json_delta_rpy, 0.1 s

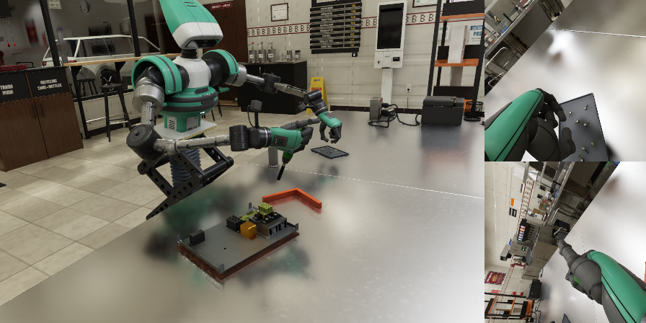R 641 -190 236, 6 99 12, 94 -2 -34, 0, tips 66 95 80, 22 47 78, 5 45 77, -12 43 76, -29 45 75. L 573 276 42, 0 0 -100, -96 27 1, 4, tips 18 -33 106, 18 -61 108, 6 -43 74, -10 -40 66, -21 -39 59. Base. Camera 1034 -1159 484, -51 80 -32, 85 52 -6

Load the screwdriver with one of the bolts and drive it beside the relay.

{"left": {"position": {"x": -1.2, "y": -4.1, "z": -2.6}, "rotation": {"roll": -0.1, "pitch": 0.1, "yaw": 1.7}}}
